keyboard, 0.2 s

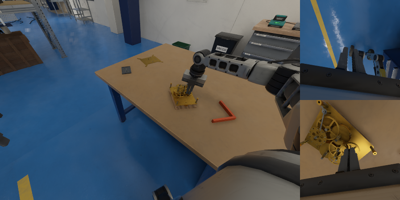R 226 430 497, -3 100 3, 87 5 -48, 2. L -431 312 139, 0 100 -1, 91 1 41, 12. Base. Head -25 45. Camera 510, 0 71 71, 100 0 0

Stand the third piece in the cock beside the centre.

R> f2 i1 j1 x2
